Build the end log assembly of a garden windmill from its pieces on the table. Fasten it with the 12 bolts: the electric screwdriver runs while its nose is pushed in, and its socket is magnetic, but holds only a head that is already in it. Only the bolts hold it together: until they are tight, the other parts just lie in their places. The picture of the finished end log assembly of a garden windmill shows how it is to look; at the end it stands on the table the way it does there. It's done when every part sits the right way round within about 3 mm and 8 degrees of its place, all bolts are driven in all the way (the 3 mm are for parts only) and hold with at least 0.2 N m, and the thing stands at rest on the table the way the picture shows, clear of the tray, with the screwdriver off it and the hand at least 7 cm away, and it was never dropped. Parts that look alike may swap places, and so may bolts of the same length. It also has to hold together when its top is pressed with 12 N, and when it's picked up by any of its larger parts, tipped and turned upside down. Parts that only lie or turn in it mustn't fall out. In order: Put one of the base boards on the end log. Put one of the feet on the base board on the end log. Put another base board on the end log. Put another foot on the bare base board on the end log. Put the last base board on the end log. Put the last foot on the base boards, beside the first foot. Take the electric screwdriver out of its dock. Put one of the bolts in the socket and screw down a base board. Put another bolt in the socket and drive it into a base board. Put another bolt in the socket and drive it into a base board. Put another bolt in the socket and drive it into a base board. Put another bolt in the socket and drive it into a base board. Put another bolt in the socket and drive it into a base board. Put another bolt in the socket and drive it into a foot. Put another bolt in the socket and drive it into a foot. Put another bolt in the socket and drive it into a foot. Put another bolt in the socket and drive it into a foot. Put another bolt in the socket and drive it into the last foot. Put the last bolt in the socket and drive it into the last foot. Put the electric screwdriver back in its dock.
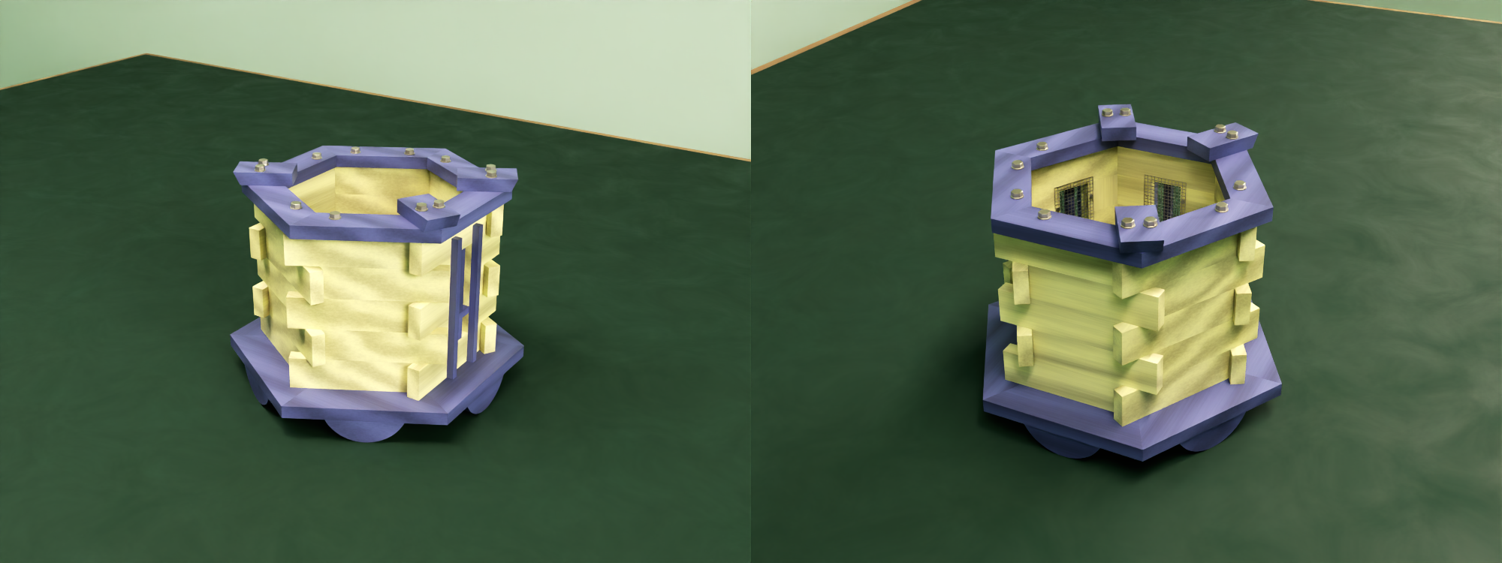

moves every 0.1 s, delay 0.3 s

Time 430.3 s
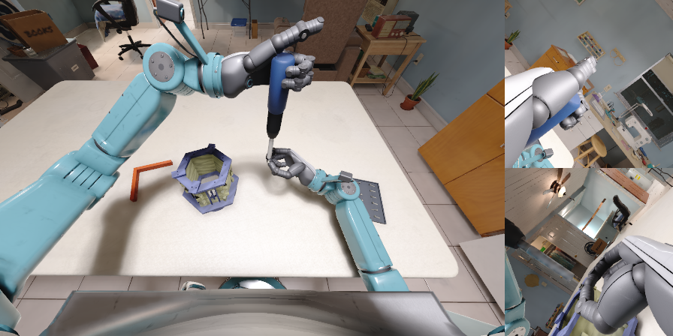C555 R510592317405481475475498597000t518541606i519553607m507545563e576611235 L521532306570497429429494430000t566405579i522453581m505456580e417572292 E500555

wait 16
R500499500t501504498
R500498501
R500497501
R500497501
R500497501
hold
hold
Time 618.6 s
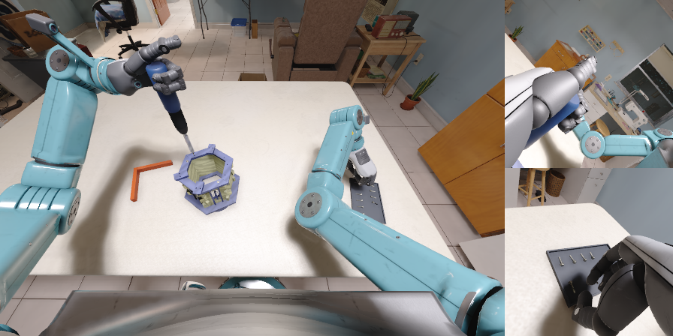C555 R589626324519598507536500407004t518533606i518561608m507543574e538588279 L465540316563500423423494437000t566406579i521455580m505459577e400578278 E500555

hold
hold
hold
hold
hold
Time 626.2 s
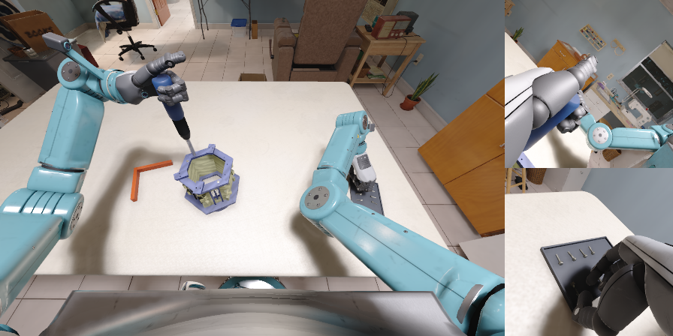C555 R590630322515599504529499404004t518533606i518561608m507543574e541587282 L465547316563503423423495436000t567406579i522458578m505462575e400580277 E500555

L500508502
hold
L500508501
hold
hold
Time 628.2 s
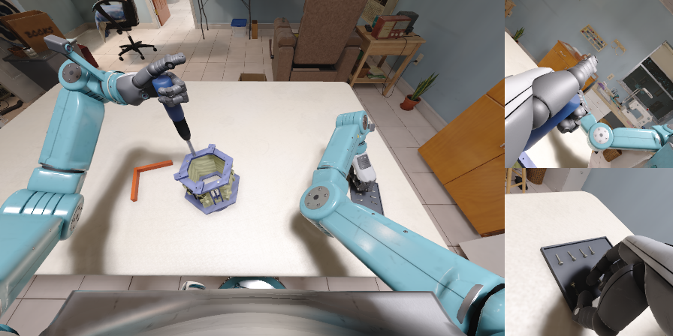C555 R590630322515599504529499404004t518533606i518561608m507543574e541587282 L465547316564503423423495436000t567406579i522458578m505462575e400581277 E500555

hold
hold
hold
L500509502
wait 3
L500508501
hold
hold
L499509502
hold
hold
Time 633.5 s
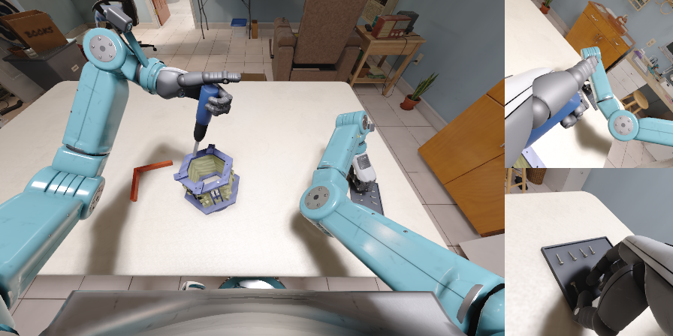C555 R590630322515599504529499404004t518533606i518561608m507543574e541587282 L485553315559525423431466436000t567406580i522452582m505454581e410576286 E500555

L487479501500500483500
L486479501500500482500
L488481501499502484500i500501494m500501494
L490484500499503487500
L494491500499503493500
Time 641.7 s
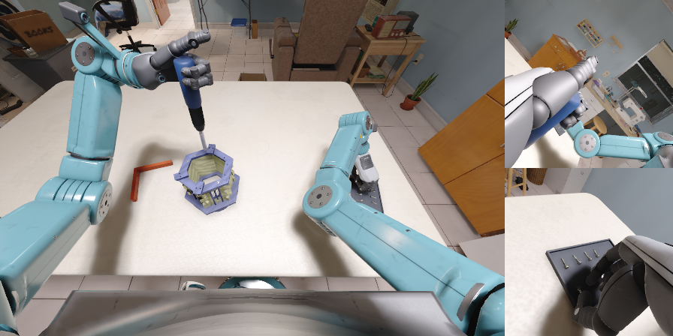C555 R593631322515599504529499404004t518533606i518561608m507543574e543587282 L477538316561500421421491440000t567406580i522452581m505455580e412581284 E500555

hold
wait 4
R500501500
hold
R500501500
R500501500
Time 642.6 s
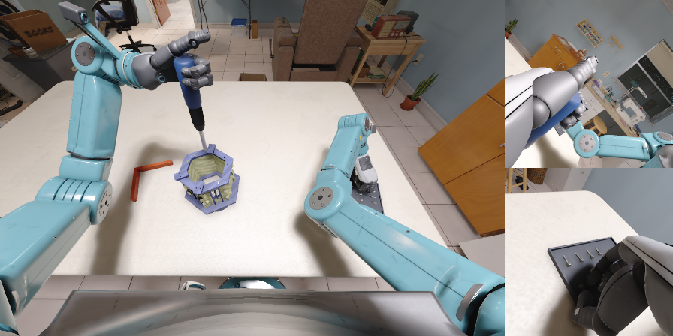C555 R593632322515599504529499404004t518533606i518561608m507543574e544588282 L477538316561500421421491440000t567406580i522452581m505455580e412581284 E500555

R501502499
R501502497
R501501496
R501501496t500499501
R501501496
R501501496
R501500497
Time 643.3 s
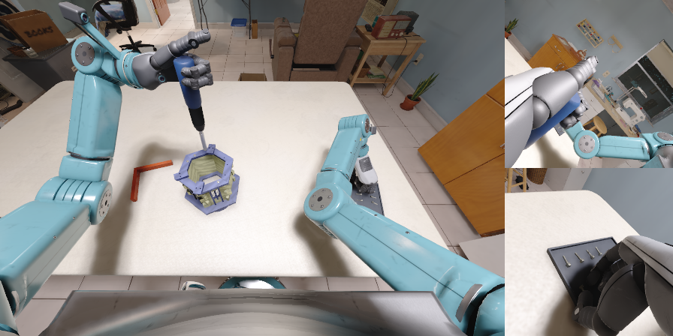C555 R593633321515599504529500404004t517533606i518561608m507543574e543588281 L477538316561500421421491440000t567406580i522452581m505455580e412581284 E500555

R501500497
R501501498
Rt500502500i500498500
Rt500502499i500498499
R501502499t500504498i500496498m500500498
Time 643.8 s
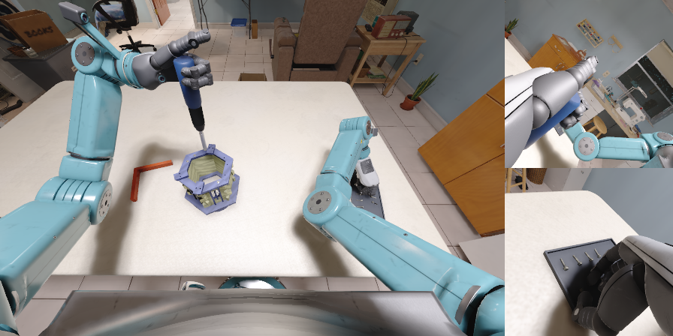C555 R594633320515599504529499404005t517533607i518561608m507543574e543590280 L477538316561500421421491440000t567406580i522452581m505455580e412581284 E500555

Rt501506497i501495497m500500497
R500501500m500500497
Rm500500497
Rt500501500i500499500m500500497
Rt500502500i500498500m500500497
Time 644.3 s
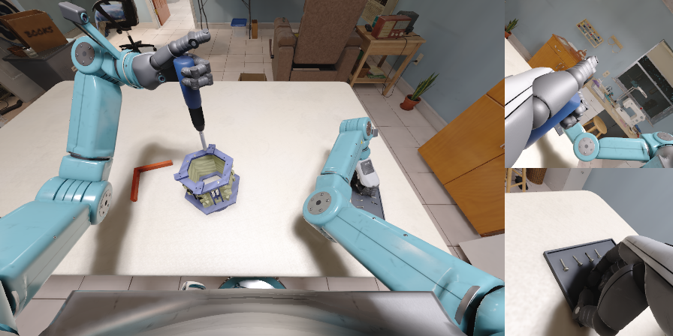C555 R594633319515599504529499404000t518536605i519557606m507543572e543590280 L477538316561500421421491440000t567406580i522452581m505455580e412581284 E500555

Rm500500497
Rt500503499i500497499m500500497
R500501500t500504499m500500497
Rt500503499i500497499m500500497
Rm500501498
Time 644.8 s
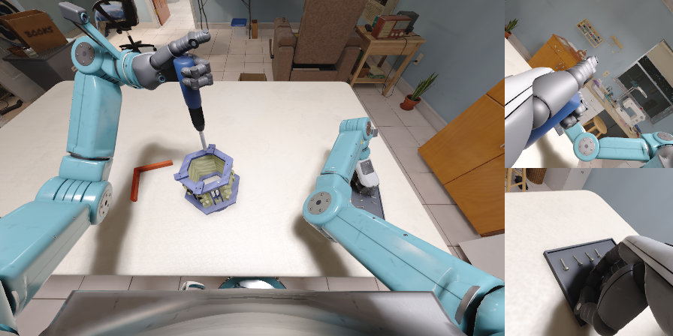C555 R594633319515599504529499404000t518538605i519555606m507543567e543590280 L477538316561500421421491440000t567406580i522452581m505455580e412581284 E500555

Ri500498500m500501498
Rt500501500
R500501499t500500501i500500501m500500501
Rm500500503
Rt500498501i500502501m500499505
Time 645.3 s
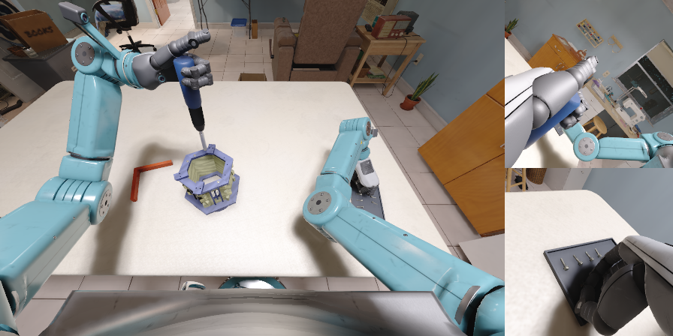C555 R594633319515599504529499404000t518540604i519554606m507544563e543590280 L477538316561500421421491440000t567406580i522452581m505455580e412581284 E500555

R500502500m500499506
Rm499500505
R500501500i499502501m499500504
Rm500500503 L500499500501500500500
hold
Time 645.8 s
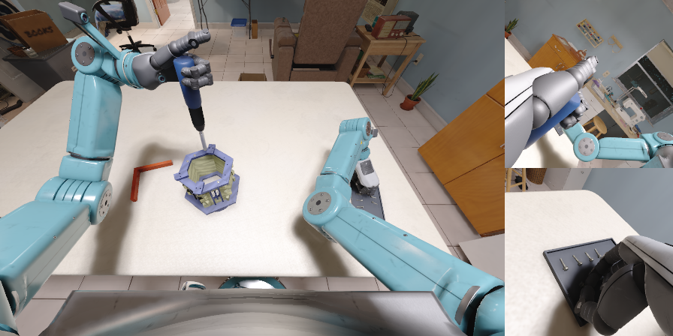C555 R594634319515599504529499404000t518540605i519554606m507543569e543590280 L477538316561500421421491440000t567406580i522452581m505455580e412581284 E500555

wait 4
R501501499
R501501498
R501501497
R501501496
R501501496
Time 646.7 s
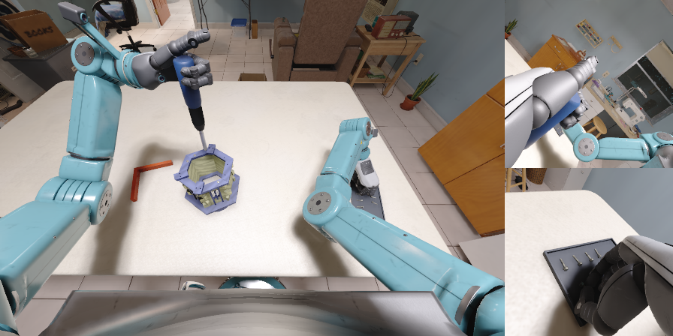C555 R594633319515599504529499404000t518539605i519555607m507543572e543590280 L477538316561500421421492440000t567406580i522452581m505455580e412581284 E500555

R501501497
Rt500500501m500500499
hold
hold
hold
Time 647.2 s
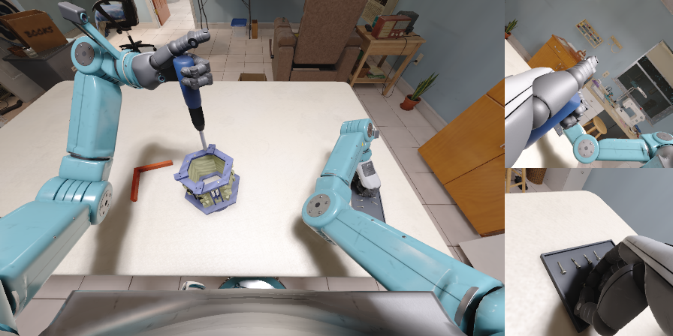C555 R594633318515599504529499404000t518538605i519555607m507543572e542591279 L477538316561500421421492440000t567406580i522452581m505455580e412581284 E500555

hold
hold
hold
hold
hold
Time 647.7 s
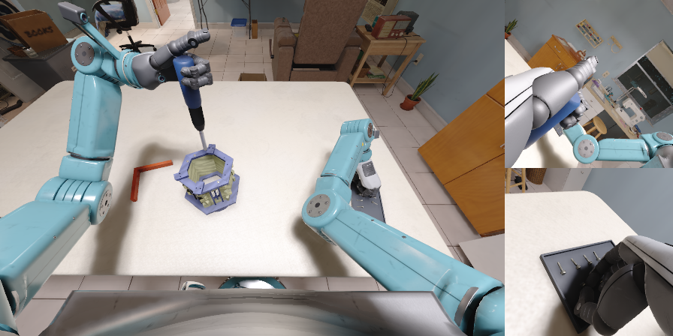C555 R594633318515599504529499404000t518539606i519556607m507543571e542591279 L477538316561500421421492440000t567406580i522452581m505455580e412581284 E500555

hold
Ri500499500
Rt500502499i501497499
Rt500503499i501496499m500500497
hold
Ri500499500m500500497
Rm500500497
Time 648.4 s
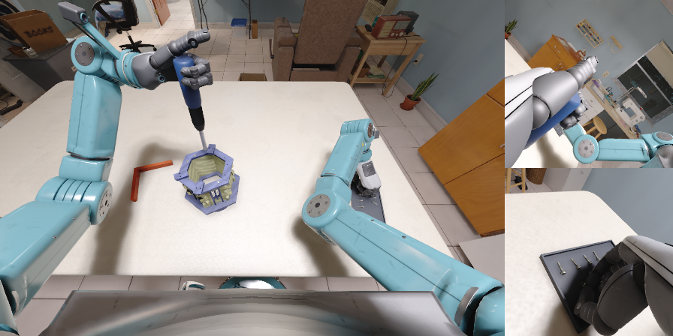C555 R594633318515599504529499404000t518540605i519554606m507543571e542591279 L477538316561500421421492440000t567406580i522452581m505455580e412581284 E500555

hold
Ri500498500m500501498
hold
Ri500498499
Rt500503499
hold
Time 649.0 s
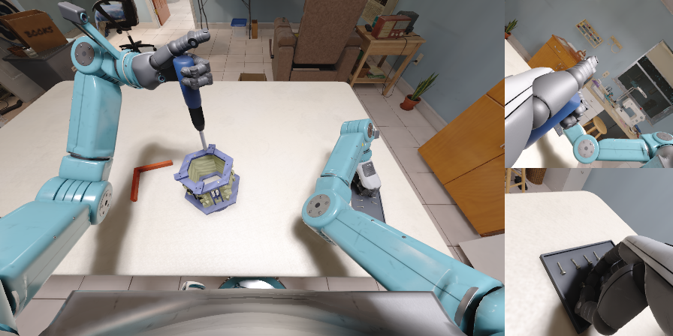C555 R594633318515599504529499404000t518540605i519553607m507544566e542591279 L477538316561500421421492440000t567406580i522452581m505455580e412581284 E500555

Rm500500499
Ri500497499m500501498
hold
Rm500501498
hold
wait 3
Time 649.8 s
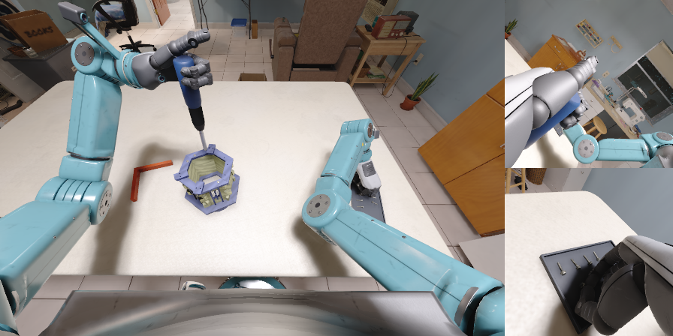C555 R594633318515599504529499404000t518540605i519553607m507545563e542591279 L477538316561500421421492440000t567406580i522452581m505455580e412581284 E500555

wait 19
R500500500 L502498500
R500498500 L506494499
R500495500 L512488497
R500490500501499500500i501497498 L518481494502499500500
R499486500503497501500 L524474492
R498484501506494502500 L531469490
R497483503510490503500t500503499e491507489 L536468490501499500500
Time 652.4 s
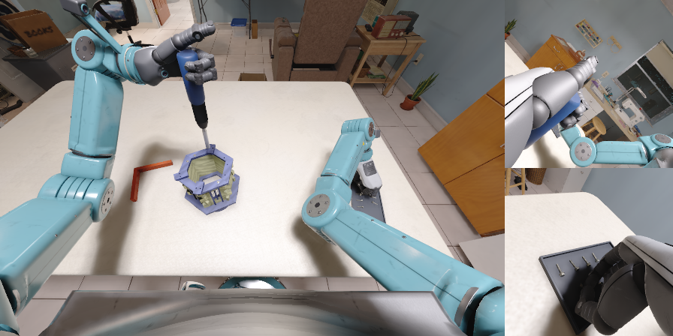C555 R594631318515599504529500404000t518540605i519553607m507545563e542590279 L482534315561500421421492439000t567406580i522452581m505455580e414579286 E500555

R497484504515485504500e494514482 L539472489
R495486504519482505500e499520476 L541479489501499499500
R495489504517483504500e504518478 L542487488501498499500
R497494502 L535493490e512495505
R500498501502497501500 L518497495
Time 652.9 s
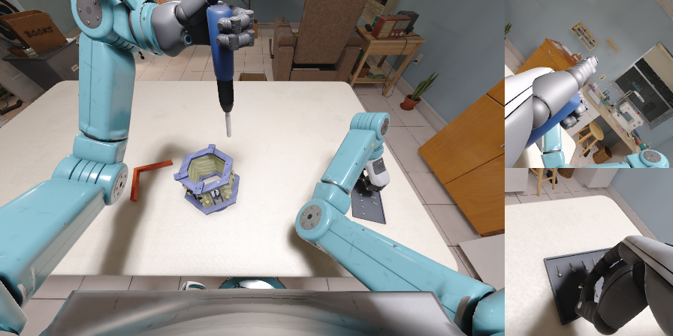C555 R593623320507597524545519413000t518540606i520553607m507545563e539593274 L499520310561501421421493439000t567406580i522452581m505455580e421574292 E500555

hold
R500500500 L499500500
hold
hold
hold
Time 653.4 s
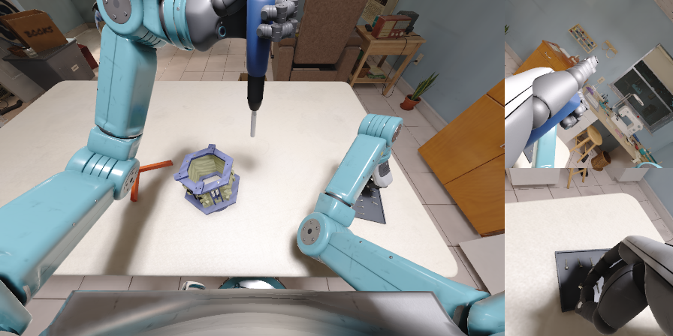C555 R591621321501593536555530422000t518540606i520553607m507545563e540598269 L510517307563500422422494437000t567406580i522453581m505455580e427572295 E500555

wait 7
Rt501503499
hold
hold
hold
hold
hold
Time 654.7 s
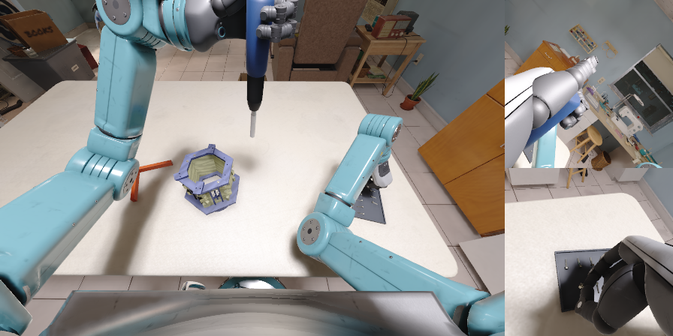C555 R591621321501593536555530422000t518540606i520553607m507545563e540598269 L510517307563500422422494437000t567406580i522453581m505455580e427572295 E500555

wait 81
R503497505502499500500e506501501 L504499499
R507492511505496501500 L510499497e500496502
R509486516509492502500e516502505 L516499495e499493503
R506481520512488503500e519503503 L519500494501500500500
R498475523516484504500e516503501 L518499494e504495503
R490470523520480506500e512503500 L515499494e501494503
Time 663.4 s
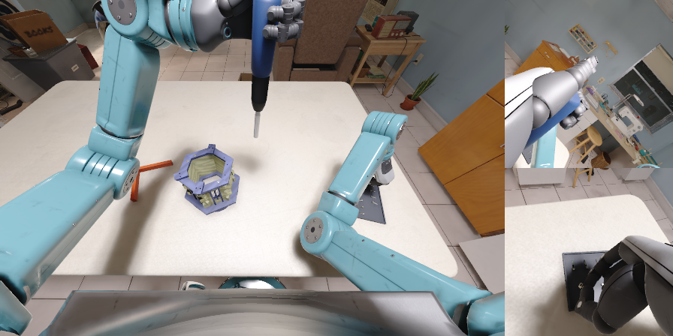C555 R594618325497591542559536427000t518540606i520553607m507545563e544598270 L514517306563500422422494437000t567406580i522453581m505455580e427570295 E500555

R486467523521479506500e513503499 L509499496
R485467523522479506500e519504498
R484470521522479506500e523506495
R481474518522479506500e524509490
R475481513521479506500e522512482
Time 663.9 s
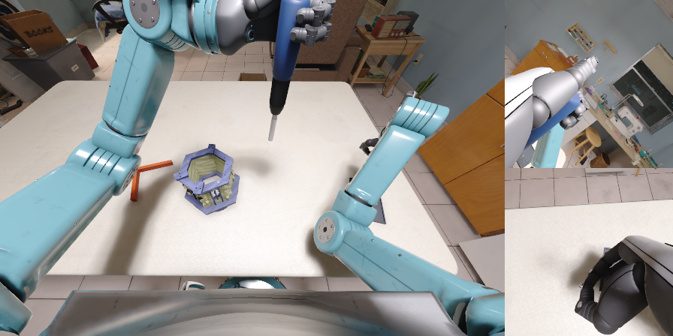C555 R589603337474573563572558462000t518540606i520553607m507545563e550599270 L520517303563500422422495437000t567406580i522453581m505455580e429569296 E500555

R468488508521479506500e519515473
R461495502522479506500e516518463
R455501499522478507500e515519456 L500500500
R452503496522478507500e518516453
R450503494522479507500e522511455
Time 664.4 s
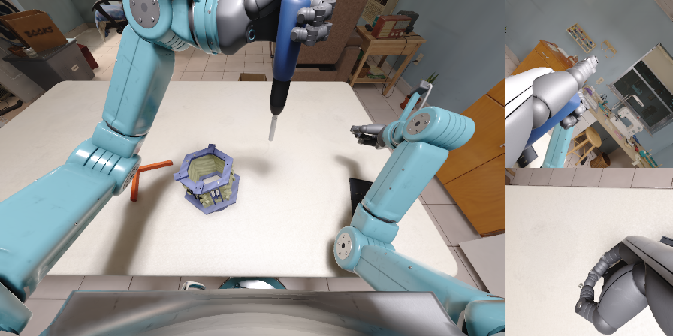C555 R572592345439540569569569521000t518541606i520553607m507545563e563606259 L520517303563500422422495437000t567406580i522453581m505455580e429569296 E500555

R450503494522479507500e526505460
R450504496521479507500e531500470
R451504494521479507500i500496498e532496480
R453504490521479507500
R458503483521479506500
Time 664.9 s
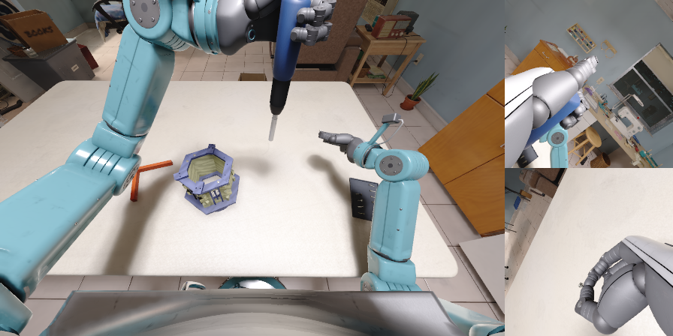C555 R544591342413508548543558569000t518541606i520553607m507545563e575611239 L520517303563500422422495437000t567406580i522453581m505455580e429569296 E500555

R462503476522479506500
R466504470521479506500e505499492
R469503467521480506500
R473501469520481506500
R478500473517483506500
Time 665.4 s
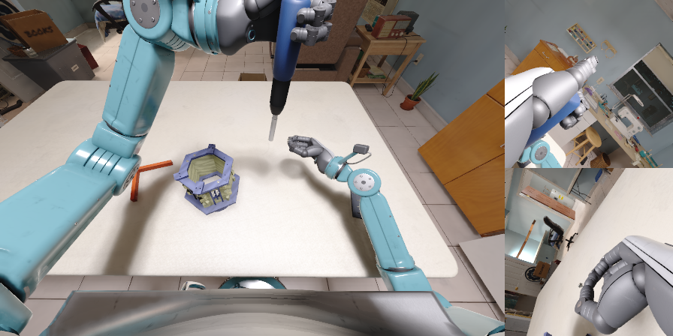C555 R521592330401487509505528596000t518541606i519553607m507545563e583609233 L520517303563500422422495437000t567406580i522453581m505455580e429569296 E500555

R484499480513487504500
R489499486509491502500
R494500492505494501500
hold
hold
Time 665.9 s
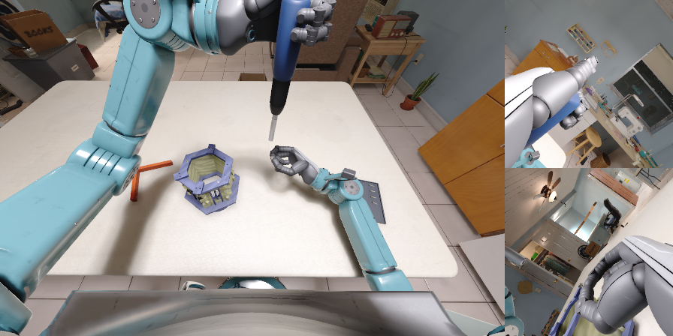C555 R511592317404480479478500598000t518541606i519553607m507545563e576611233 L520517303563500422422495437000t567406580i522453581m505455580e429569296 E500555

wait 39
Rt500503499
hold
hold
hold
hold
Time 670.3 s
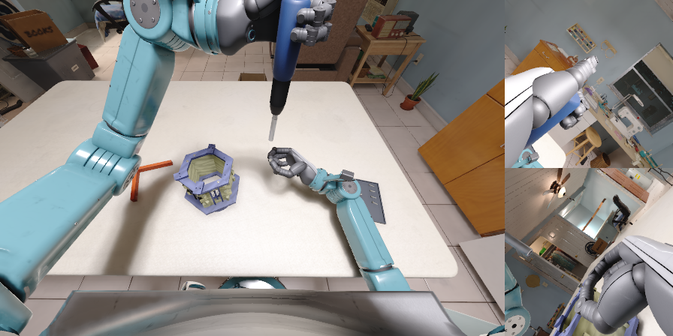C555 R510592316405480476476499597000t518541606i519553607m507545563e576611234 L520517303563500422422495437000t567406580i522453581m505455580e429569296 E500555

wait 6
L501502501501498500500
L501505501501495500500
L502510502500491500500
L503515503500488499500
L504518504500487499500
L504519504500487499500
L503519503501488500500
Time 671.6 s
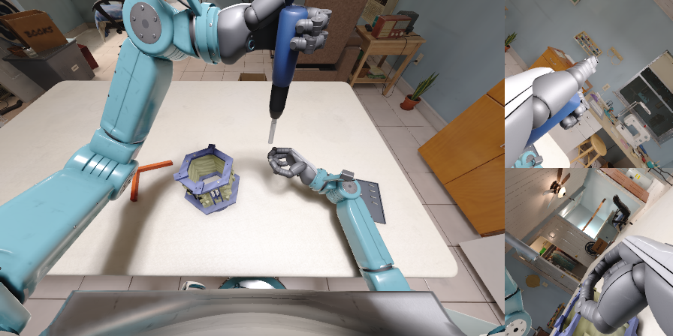C555 R510592316405480476476499597000t518541606i519553607m507545563e576611234 L522521305572500430430495428000t567406580i522453581m505455580e425573294 E500555

L502517502501491500500
L501512501500495500500
L501507500500498500500
L500504500
hold
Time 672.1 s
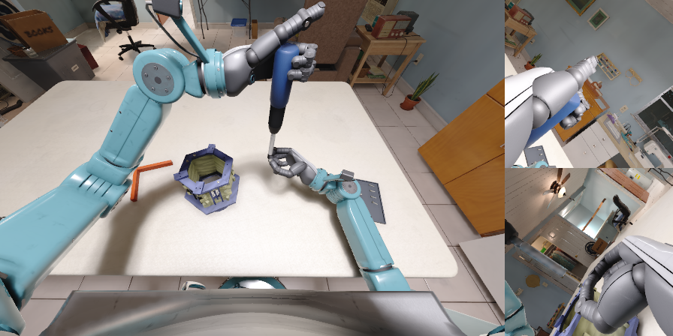C555 R510592316405480476476499597000t518541606i519553607m507545563e576611234 L523531307583498444444496417000t567406580i522453581m505455580e421579288 E500555

hold
hold
Rt499503498
L500499500
hold
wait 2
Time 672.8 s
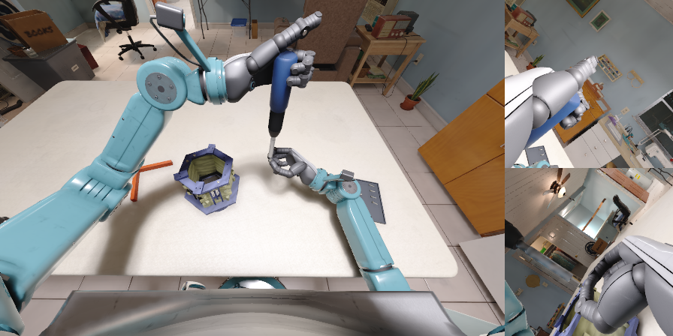C555 R510592316405480476476499597000t518541606i519553607m507545563e576611234 L523532307583498445445496417000t567406580i522453581m505455580e420580288 E500555

hold
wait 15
R499498500
R499497500
R500497501
R501497501
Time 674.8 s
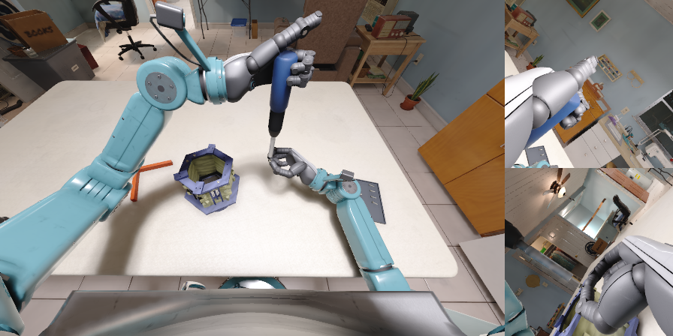C555 R510592316405480476476499597000t518541606i519553607m507545563e576611234 L523532307583498445445496417000t567406580i522453581m505455580e420580288 E500555

hold
hold
R500499500
hold
hold
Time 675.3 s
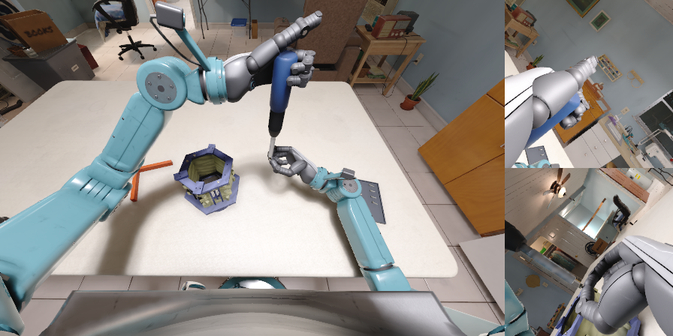C555 R510591316405480476476499597000t518541606i519553607m507545563e576611234 L523532307583498445445496417000t567406580i522453581m505455580e420580288 E500555

hold
hold
hold
hold
hold
hold
Rt501503499
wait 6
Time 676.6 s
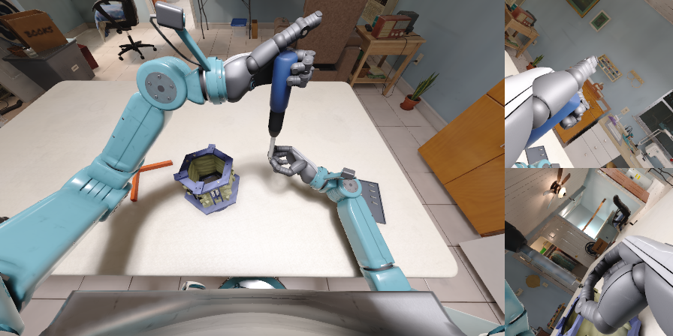C555 R510590316405480476476499597000t518541606i519553607m507545563e576611234 L523532307583498445445496417000t567406580i522453581m505455580e420580288 E500555

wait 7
R499498500t500503498
R499496500
R499495500
R500496500
R500497500
hold
R500499501
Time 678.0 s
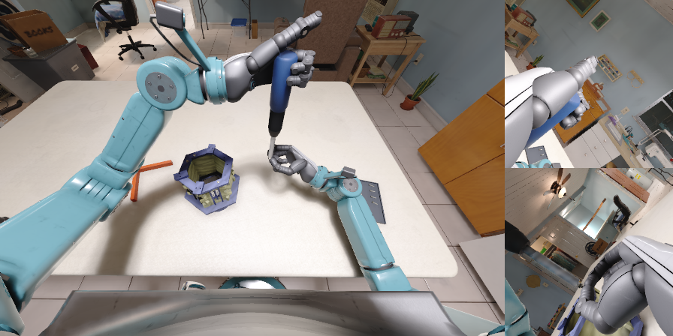C555 R510589316405480476476499597000t518541606i519553607m507545563e576611235 L523532307583498445445496417000t567406580i522453581m505455580e420580288 E500555

R500499501
R499499500
R499499499
R500499498 Lm500500495
R501499498
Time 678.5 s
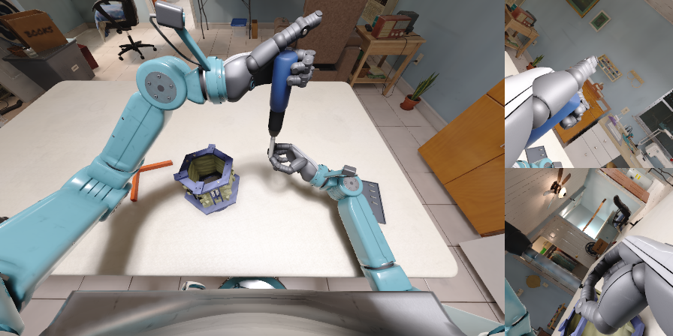C555 R510588317405480476476499597000t517541606i519553607m507545563e576611235 L523532307583498445445496417000t567406580i522453581m505455580e420580288 E500555

R502499500
hold
R500499500
R499499500
R499499500
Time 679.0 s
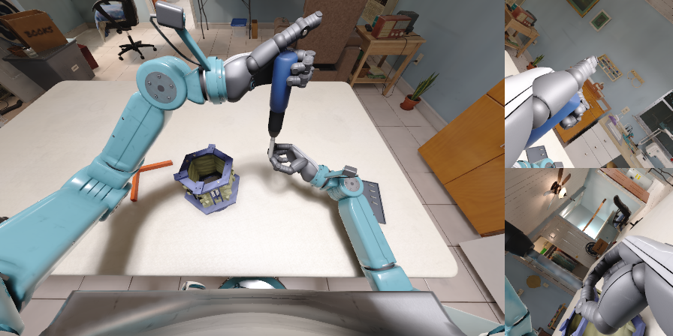C555 R510588316405480476476499597000t518541606i519553607m507545563e577611235 L523532307583498445445496417000t567406580i522453581m505456580e420580288 E500555

R499500500
R500502500
R500504500
hold
hold
hold
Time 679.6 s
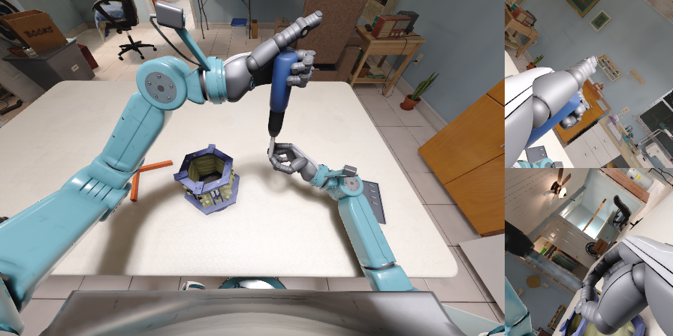C555 R510588316405480476476499597000t518540606i519553607m507545563e576611235 L523532307583498445445496417000t567406580i522453581m505456580e420580288 E500555

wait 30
Rt500502499i500498499
Rt500501500i500499500
Rt500499500i500501500
Rt500498500i500502500
Rt500497500i500503500
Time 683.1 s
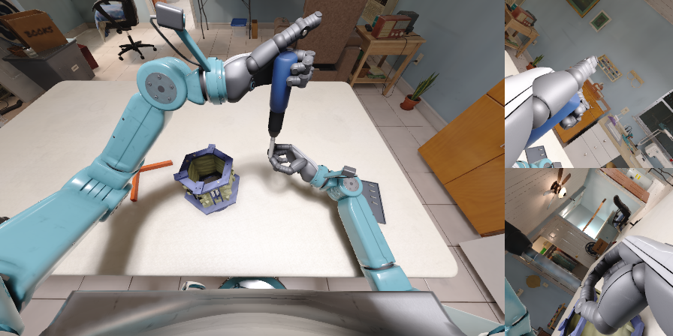C555 R510589316405480476476499597000t518540606i519553608m507545563e576611235 L523532307583498445445496417000t567406580i522453581m505456580e420580288 E500555

R500500500t500496500i499503500
Rt500498500i499503500m500499505
Rm500500506
Rt500497500i500504500m500500506
Rm499501504
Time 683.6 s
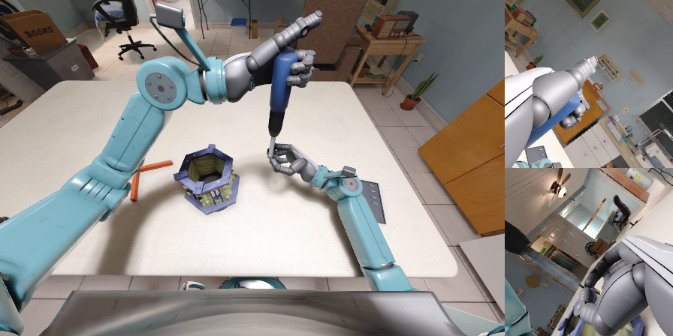C555 R510589316405480476476499597000t518536606i519556608m507545564e576611235 L523532307583498445445496417000t567406580i522453581m505456580e420580288 E500555

Ri500503500m499500502
Rm500500502
R500501500m500500502 L500499500
R501502500 L500497500
R504504500m500500502 L498495500
R507506500500501499500 L494494501501501501500
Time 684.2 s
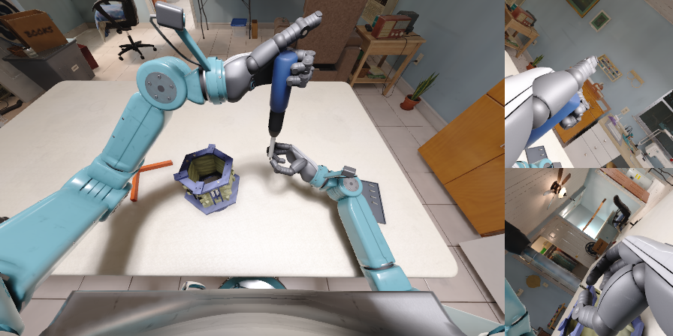C555 R510589316405480476476499597004t518534606i518561608m506545571e576611235 L523532307583498445445496417000t567406580i522453581m505456580e420580288 E500555

R513506499500502496500t500501500i500499500m500499502 L488493502501503501500
R523505497500503491500t500503499i500497499m500499500 L479494504500505501500
R533503495499504485500t500504498i500496498m500500497 L470496506500507500500
R542501493498506479500t500504498m500500497 L463500508500510500500
R548499492498508475500t500499501i500501501m500500502 L458506508501511501500
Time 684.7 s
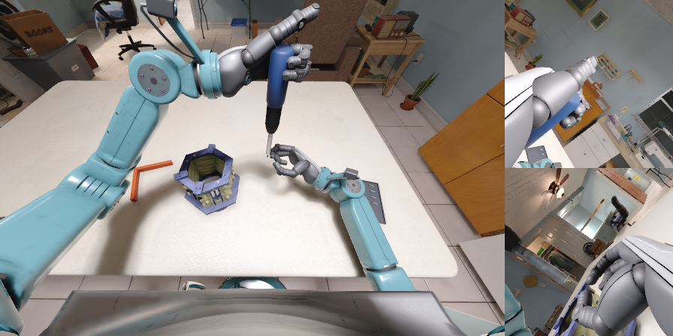C555 R514591316404484478478500597004t518534606i518561608m506544574e581610233 L520529308582498442442496418000t567406580i522453581m505456580e418578288 E500555

R552497491498509473500m500500502e553469484 L457511507501511501500
R553497491498509473500 L459515507501511500500
R553498491497508472500m500500501 L464518507500510500500m500500495
R551501492497508472500 L472518506500508501500
R548507491497508472500 L482515504501506501500
